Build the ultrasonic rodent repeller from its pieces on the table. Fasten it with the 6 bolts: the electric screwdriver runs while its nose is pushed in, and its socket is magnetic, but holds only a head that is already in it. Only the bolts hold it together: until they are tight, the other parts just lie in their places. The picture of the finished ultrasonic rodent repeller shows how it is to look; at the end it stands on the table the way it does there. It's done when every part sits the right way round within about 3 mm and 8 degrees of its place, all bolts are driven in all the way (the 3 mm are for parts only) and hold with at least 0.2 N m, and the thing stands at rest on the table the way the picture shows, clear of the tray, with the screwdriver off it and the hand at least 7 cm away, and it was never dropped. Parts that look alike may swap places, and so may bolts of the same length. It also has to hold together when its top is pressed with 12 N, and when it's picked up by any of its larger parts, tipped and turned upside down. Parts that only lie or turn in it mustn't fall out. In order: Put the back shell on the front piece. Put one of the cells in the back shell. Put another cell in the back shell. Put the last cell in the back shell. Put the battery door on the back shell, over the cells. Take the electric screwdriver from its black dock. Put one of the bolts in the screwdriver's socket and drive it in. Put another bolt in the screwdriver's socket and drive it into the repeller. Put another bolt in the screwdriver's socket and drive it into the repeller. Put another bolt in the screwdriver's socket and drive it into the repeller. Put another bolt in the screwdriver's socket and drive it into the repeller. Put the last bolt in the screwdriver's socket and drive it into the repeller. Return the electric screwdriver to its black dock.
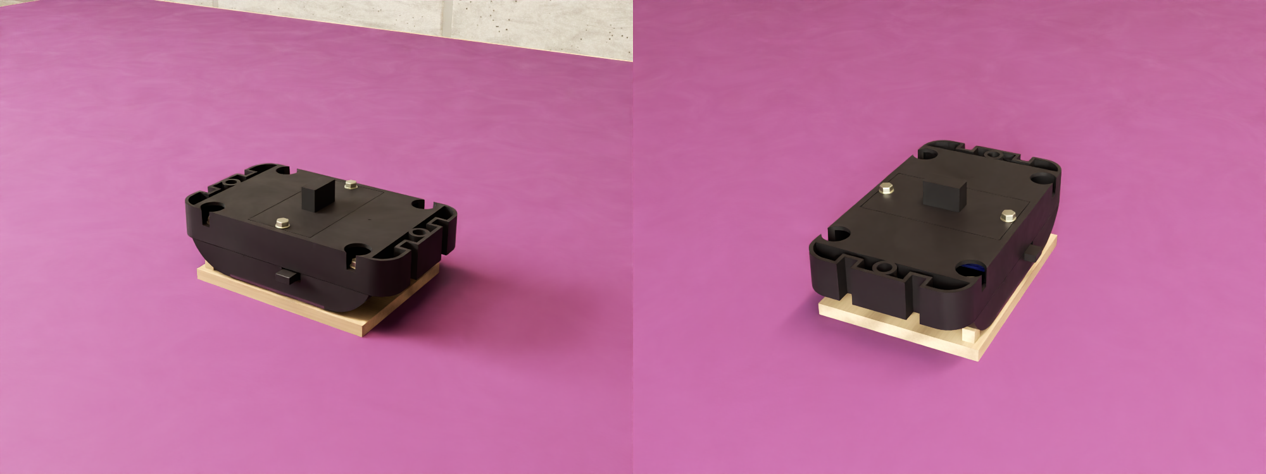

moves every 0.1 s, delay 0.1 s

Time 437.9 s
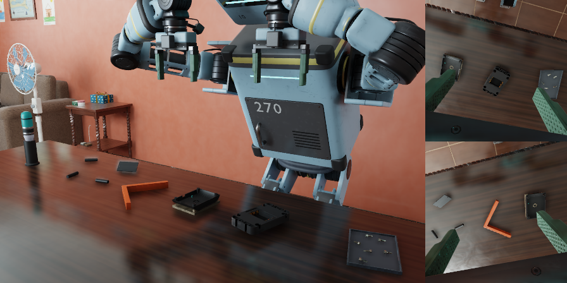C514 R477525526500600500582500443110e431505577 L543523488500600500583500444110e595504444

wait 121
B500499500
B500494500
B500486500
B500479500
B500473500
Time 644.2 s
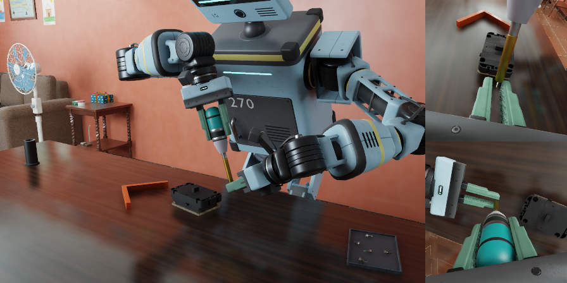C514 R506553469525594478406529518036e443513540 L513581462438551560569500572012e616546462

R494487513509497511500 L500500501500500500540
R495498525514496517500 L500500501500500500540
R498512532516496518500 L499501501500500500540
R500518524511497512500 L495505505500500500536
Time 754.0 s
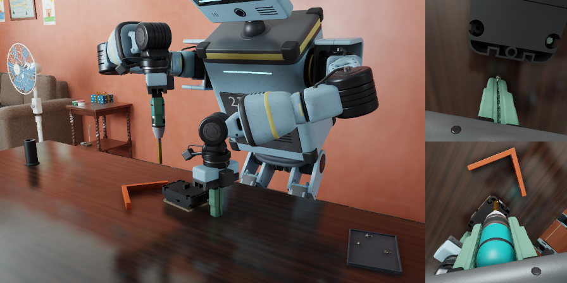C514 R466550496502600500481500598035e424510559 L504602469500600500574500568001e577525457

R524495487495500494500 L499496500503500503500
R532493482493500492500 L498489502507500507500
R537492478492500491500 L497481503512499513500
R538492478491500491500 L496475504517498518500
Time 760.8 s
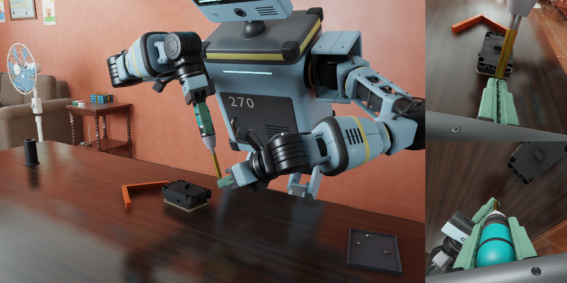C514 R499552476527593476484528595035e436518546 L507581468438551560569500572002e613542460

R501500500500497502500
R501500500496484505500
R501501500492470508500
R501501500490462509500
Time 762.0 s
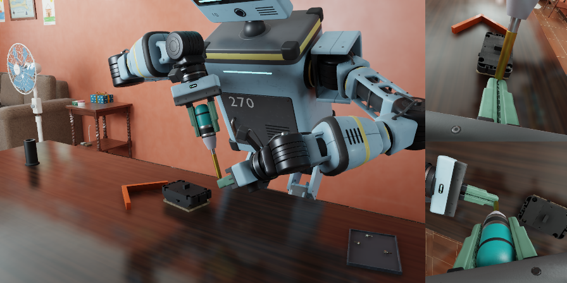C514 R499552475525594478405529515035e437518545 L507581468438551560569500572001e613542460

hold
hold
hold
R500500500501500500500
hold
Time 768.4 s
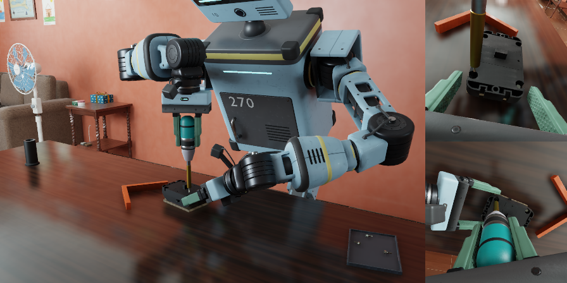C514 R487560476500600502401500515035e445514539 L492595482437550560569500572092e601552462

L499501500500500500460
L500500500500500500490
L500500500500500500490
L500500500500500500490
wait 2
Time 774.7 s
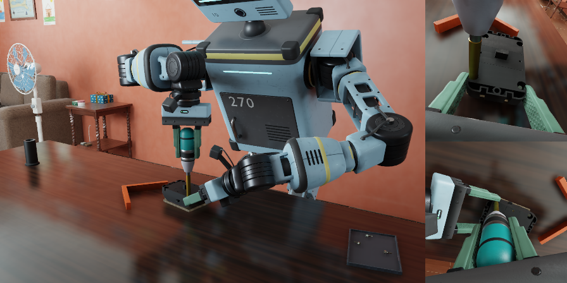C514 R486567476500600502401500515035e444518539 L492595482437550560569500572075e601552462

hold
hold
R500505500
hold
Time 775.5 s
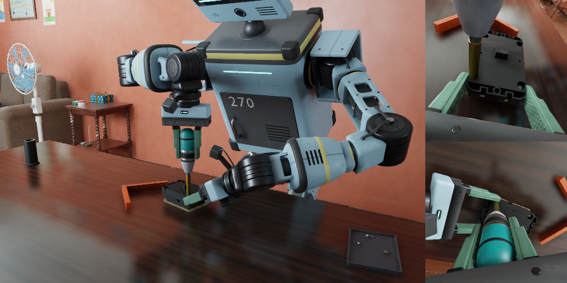C514 R486567476500600502401500515035e444518539 L492595482437550560569500572075e601552462

hold
R500505501
hold
R500505500
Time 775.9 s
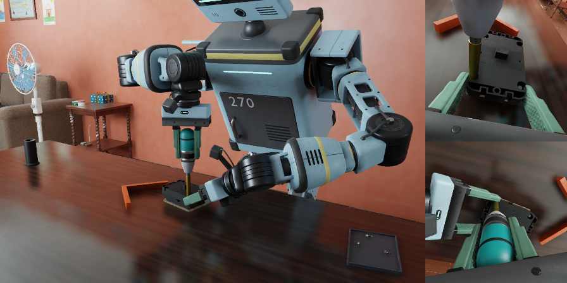C514 R486567476500600501401500515035e444518540 L492595482437550560569500572075e601552462

hold
R500505500
hold
hold
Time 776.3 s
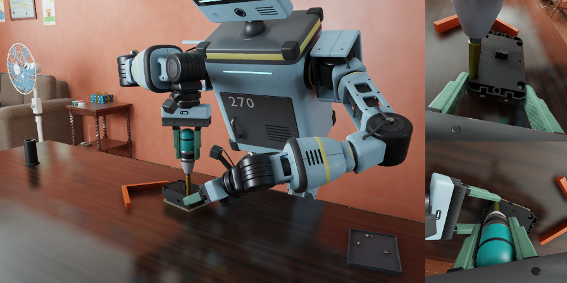C514 R486568476500600502401500515035e444518540 L492595482437550560569500572075e601552462

R500506500
hold
R500505500
hold
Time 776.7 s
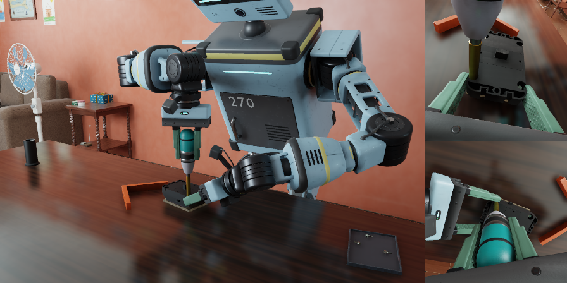C514 R486568476500600502401500515035e444518539 L492595482437550560569500572075e601552462

hold
hold
hold
R500505500
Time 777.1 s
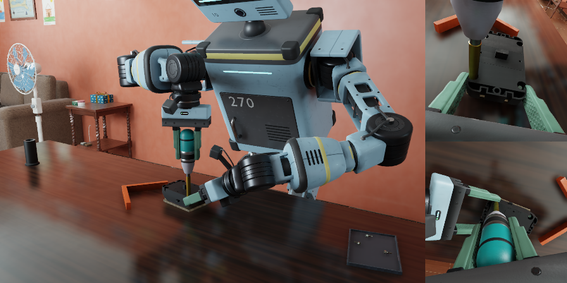C514 R486568476500600502401500515035e444518539 L492595482437550560569500572075e601552462

hold
hold
R500506500
hold
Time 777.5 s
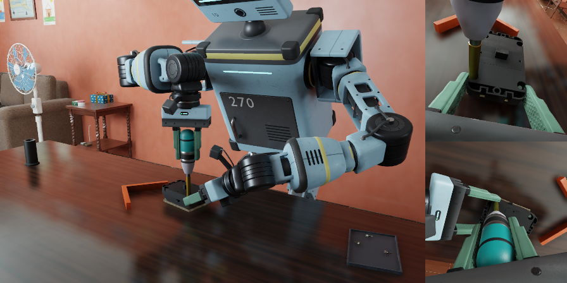C514 R486568476500600502401500515035e444518539 L492595482437550560569500572075e601552462

R500505500
hold
hold
hold
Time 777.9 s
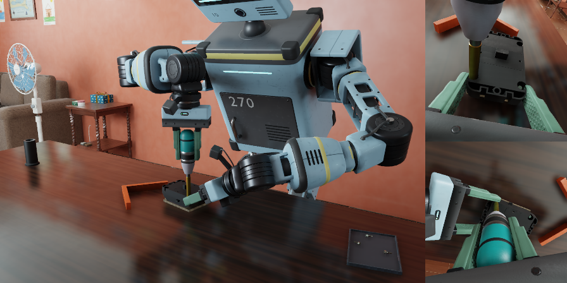C514 R486568476500600502401500514035e444518539 L492595482437550560569500572075e600552462

hold
hold
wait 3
Re500514500
R500504500500499500500
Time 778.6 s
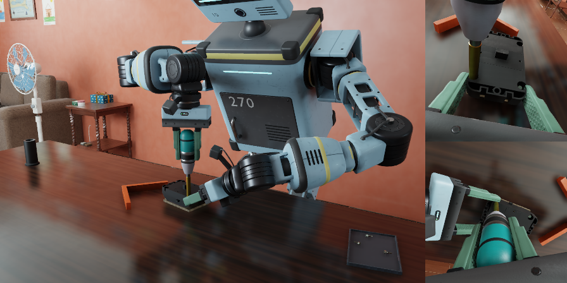C514 R486568476500600502401500515035e444518539 L492595482437550560569500572075e601552462

R500504500500497500500 L500502500
R500501500500495499500 L500503500
R500499500
R500497500
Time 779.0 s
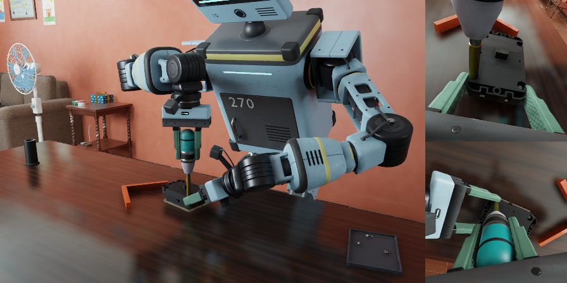C514 R486568476500600501401500511035e444521539 L492595482437550560569500572075e601553462

R500496500
R500491500
R500484500
R500482500 L500502500
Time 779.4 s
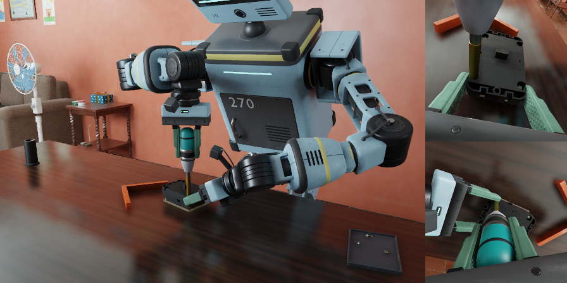C514 R486566476500600502400500510035e444520539 L492595482437550560569500572075e601553462

R500485500 L500500500
R500488500
L500499500
hold
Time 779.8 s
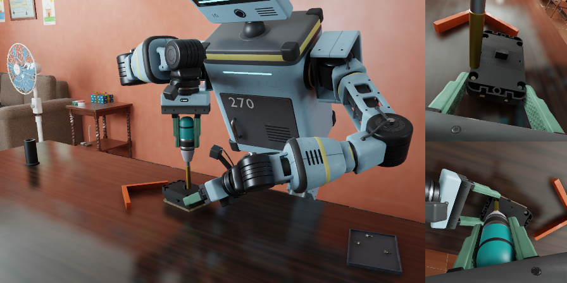C514 R486560476501600502400501510035e444517539 L492595482437550560569500572075e601552462

hold
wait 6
L500500500
hold
L500500500500500500517
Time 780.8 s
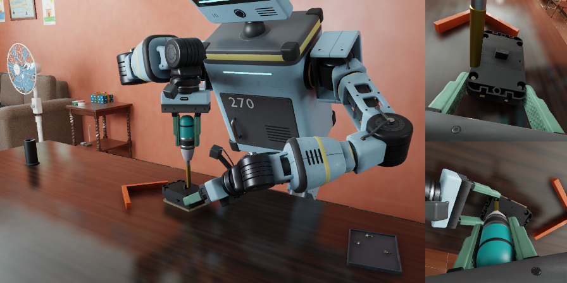C514 R486559476501600502400501510035e445516539 L492595482437550560569500572075e601552462

hold
hold
hold
R501496500 L502497498
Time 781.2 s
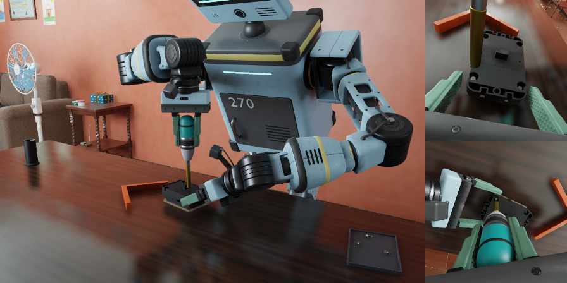C514 R486559476501600502400501510035e445516539 L492595482437550560569500572092e601552462

R502490499497501497500 L508489492
R506483499493502492500 L515480485
R514478500489503487500 L525474479
R521479502487503486500 L533475476500500497460
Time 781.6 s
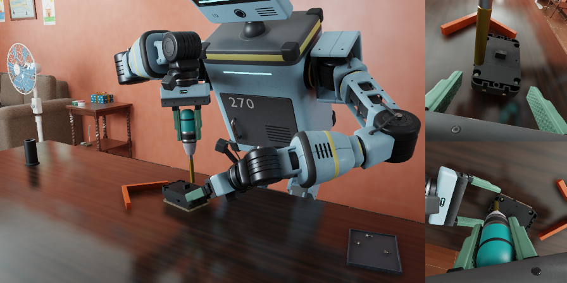C514 R488555476508599494401509512035e442516541 L496589477437550560569500572092e604550461

R522485502489502488500 L539484475497498488460
R518492502493501491500 L542494475495495480460e522467496
R512496501496501494500 L547500473494494477460
R506497500497501497500 L550502472494494477461
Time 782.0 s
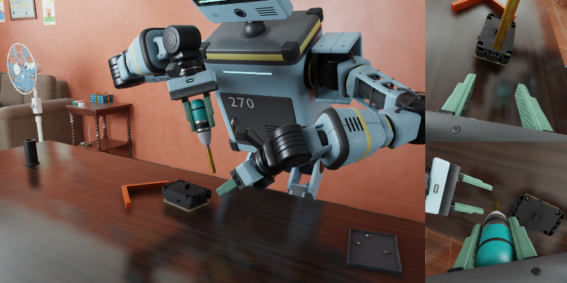C514 R497549476523595480404526512035e437519545 L513583466446565554564491576049e615539460

R503499500 L552503472493493477500
L552502472492492478500
L551502471492492479500
L551502471491492479500e515483504
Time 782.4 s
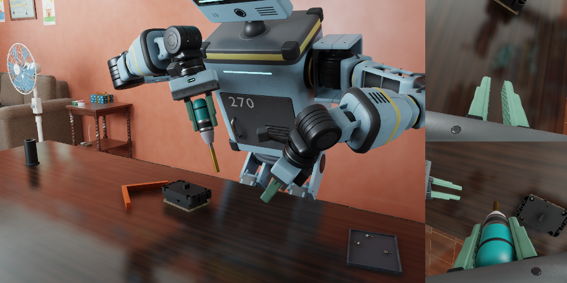C514 R498549476525594478405528512035e437520545 L535584454465585540550481584017e624530461

R500499500 L552502470491492479500
L553500470490491479500
L553500471489491480500
L553500471488491480500
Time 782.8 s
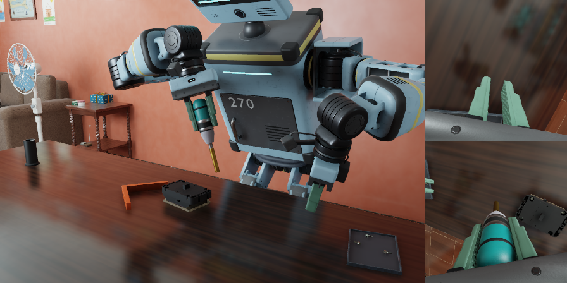C514 R498549476525594478405528512035e437520545 L557584441488596524532481593017e631524463

L552500471488490480500e511492506
L550500472487490481500
L546503474486491482500
L540507477488492485500
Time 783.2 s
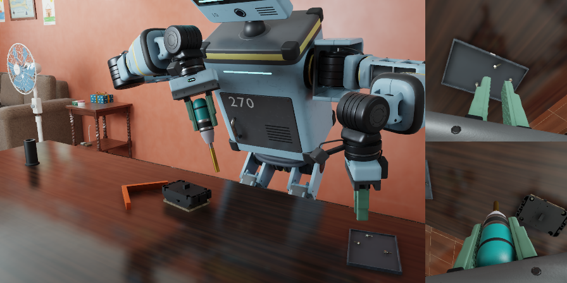C514 R498549476525594478405528512035e437519545 L579584429513599506514492599017e636521466

L529512483493495491500
L519516489
L511515494
L505511498
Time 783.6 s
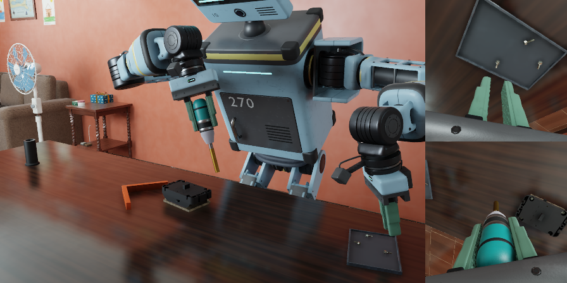C514 R498549476525594478405528512035e437519545 L591590422524597499508499600017e639522467

hold
hold
L500500500
hold
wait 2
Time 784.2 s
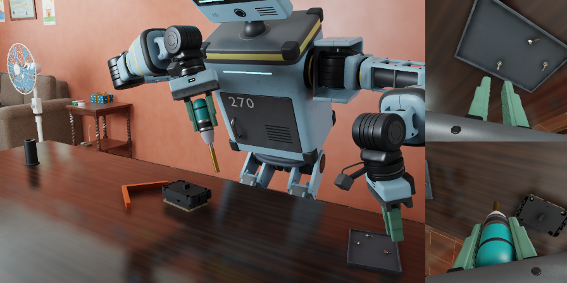C514 R498549476525594478405528512035e437519545 L591592422524597499508500600017e639523467

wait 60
L500500500500500500492
L500503500499500498500
L500507501499500496500
L500511502499500493500
L501514501499500492500
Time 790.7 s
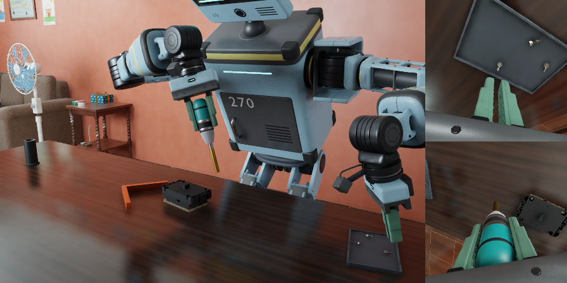C514 R498549476525594478405528512035e437519545 L591593422527596498508500600009e638523467

L500514500
L500511500500500498500
L500508500
L500506500
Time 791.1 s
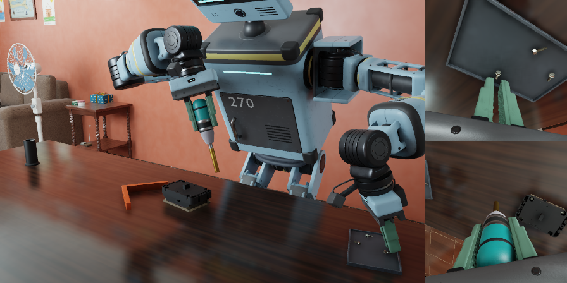C514 R498549476525594478405528512035e437519545 L592598422534594497508500600009e634525465

L500504500
hold
hold
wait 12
L500502500500500500491
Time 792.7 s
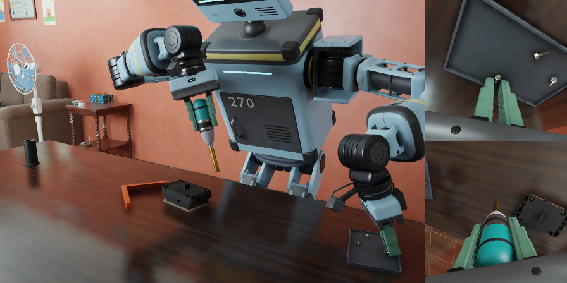C514 R498549476525594478405528512035e437519545 L592600422534594497508500600009e634526465

hold
hold
hold
L500496500501501502500e502495501
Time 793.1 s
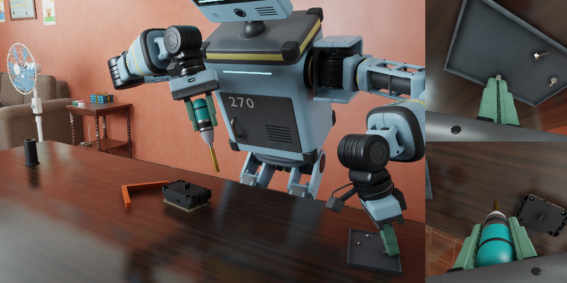C514 R498549476525594478405528512035e437519545 L591600422534594497508501600002e634526465

L499485501504503505500
L492473503506505508500
L482465509508507510500
L471469515510509513500
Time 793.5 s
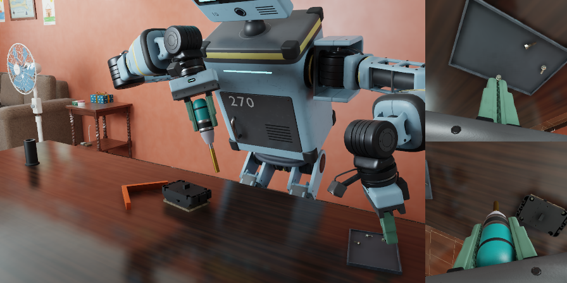C514 R498549476525594478405528512035e437519545 L589592423526597501513495599002e636523466

L462481520511510516500
L455492523511511516500
L452496524510510516500e489500493
L451497525508509515500
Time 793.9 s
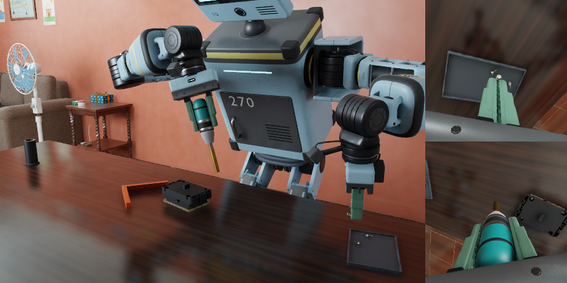C514 R498549476525594478405528512035e437519545 L572585432506599514531485594002e635522465

L452496525507508515500
L451495526507508515500
L452496526507509516500
L452496525506509516500
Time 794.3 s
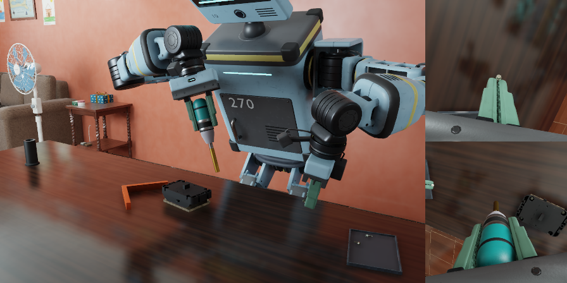C514 R498549476525594478405528512035e437520545 L551583443487596526546483587002e629523462

L451497525505508516500
L451497525504508516500e482507494
L452496525504508517500
L453495524504508518500
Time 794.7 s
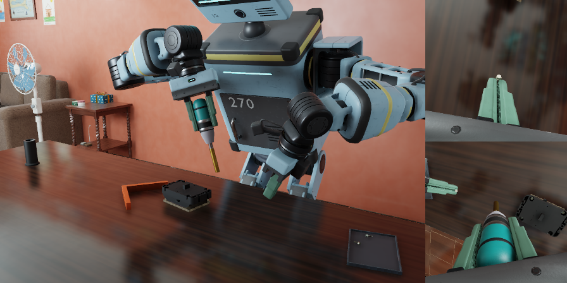C514 R498549476525594478405528512035e437520545 L530581454469588535560490579002e622527459

L455496523504507518500
L462497520503506515500
L471501517502503508500
L480504513e485502497
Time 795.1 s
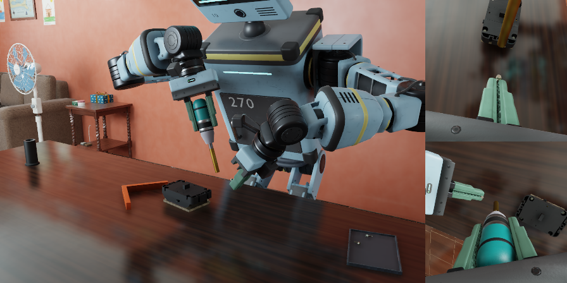C514 R498549476525594478405528512035e437520545 L513580464454577544569500572002e614532458

L487505509
L492503506
hold
hold
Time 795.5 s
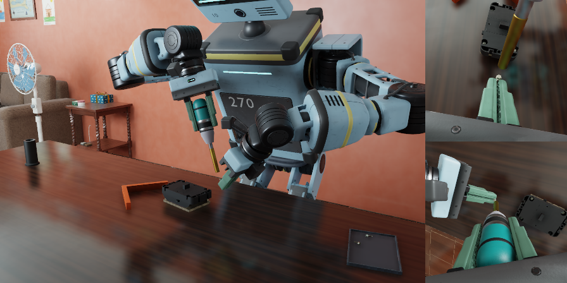C514 R498549476525594478405528512035e437519545 L508582467453577544569500572002e609533457

hold
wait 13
R501500500
R502502499
R502504499
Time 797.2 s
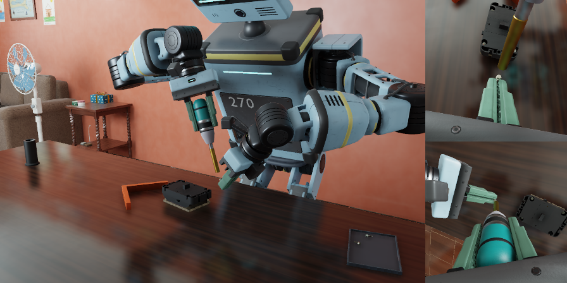C514 R498549476525594478405528512035e437520545 L508582467453577544569500572002e609533457

R502504499
R502504499
R501504499
R501503499
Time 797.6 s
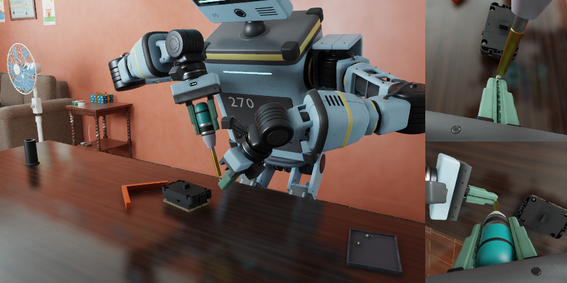C514 R499552476525594478405528512035e437521544 L508582467453577544569500572002e609533457

R501502499
R501501499
R501501499
R501501499
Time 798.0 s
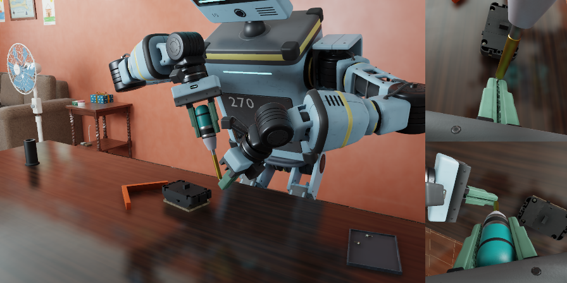C514 R499553475525594478405528512035e438521544 L508582467453577544569500572002e609533457

R501502500
R501502500
R500499500 L500499500
hold
